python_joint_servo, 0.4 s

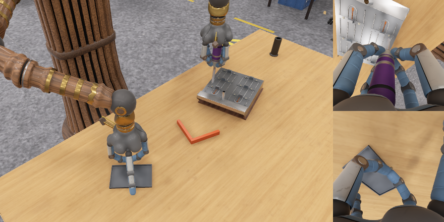R joints 49 77 -111 88 76 -70 -13, 699 -307 785, -1 0 -100, 55 83 -1, 0, tips 0 -7 163, 133 0 167, 0 7 163, -133 0 167. L joints 51 68 -88 111 67 -101 139, 638 221 951, 3 4 -100, -15 -99 -5, 18, tips 0 19 177, 24 0 178, 1 -18 177, -15 0 177. Torso joints 366. Base. Camera 1260 -660 1630, -53 51 -68, 69 72 0
right.servo_j([0.859, 1.336, -1.930, 1.534, 1.335, -1.214, -0.221])
right.gripper.move(0.000)
right.move_thumb(0.000, -0.007, 0.163)
right.move_index(0.133, 0.000, 0.167)
right.move_middle(0.000, 0.007, 0.163)
right.move_ring(-0.133, 0.000, 0.167)
left.servo_j([0.885, 1.193, -1.529, 1.942, 1.177, -1.756, 2.431])
left.gripper.move(0.018)
left.move_thumb(0.000, 0.019, 0.177)
left.move_index(0.024, 0.000, 0.178)
left.move_middle(0.001, -0.018, 0.177)
left.move_ring(-0.015, 0.000, 0.177)
torso.move(0.366)
base.move(0.000, 0.000, 0.000)

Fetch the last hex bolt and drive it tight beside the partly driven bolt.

right.servo_j([0.845, 1.299, -1.927, 1.512, 1.297, -1.209, -0.081])
right.move_thumb(0.000, -0.005, 0.162)
right.move_middle(0.000, 0.005, 0.161)
left.servo_j([0.886, 1.194, -1.528, 1.944, 1.178, -1.756, 2.432])
left.gripper.move(0.003)
left.move_thumb(0.003, 0.003, 0.167)
left.move_index(-0.013, -0.001, 0.151)
left.move_middle(0.009, 0.005, 0.161)
left.move_ring(-0.006, 0.000, 0.173)
